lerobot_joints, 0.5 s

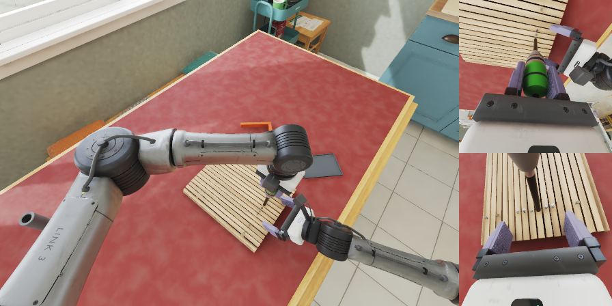R joints 33 60 -74 126 14 -25 -141, 404 -150 48, 54 66 -53, 78 -63 0, 94. L joints 84 1 -90 91 84 -91 51, 439 -118 187, -1 0 -100, -63 -77 0, 37. Torso joints 384. Base. Head 0 58. Camera 230 0 679, 54 0 -84, 0 -100 0
{"right_j1.pos": 32.7, "right_j2.pos": 59.8, "right_j3.pos": -74.1, "right_j4.pos": 125.5, "right_j5.pos": 14.5, "right_j6.pos": -24.6, "right_j7.pos": -141.4, "right_grip.pos": 100, "left_j1.pos": 83.5, "left_j2.pos": 0.6, "left_j3.pos": -89.5, "left_j4.pos": 91.3, "left_j5.pos": 83.8, "left_j6.pos": -90.8, "left_j7.pos": 51.3, "left_grip.pos": 40, "t1.pos": 384.0, "forward.pos": 0.0, "left.pos": 0.0, "turn_left.pos": 0.0, "pan.pos": -0.3, "tilt.pos": 57.6}

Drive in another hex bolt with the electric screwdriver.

{"right_j1.pos": 32.6, "right_j2.pos": 59.7, "right_j3.pos": -74.1, "right_j4.pos": 125.5, "right_j5.pos": 14.5, "right_j6.pos": -24.7, "right_j7.pos": -141.4, "right_grip.pos": 100, "left_j1.pos": 83.6, "left_j2.pos": 0.7, "left_j3.pos": -89.5, "left_j4.pos": 91.4, "left_j5.pos": 83.8, "left_j6.pos": -90.9, "left_j7.pos": 51.4, "left_grip.pos": 30, "t1.pos": 383.6, "forward.pos": 0.1, "left.pos": 0.2, "turn_left.pos": 0.0, "pan.pos": -0.4, "tilt.pos": 57.6}
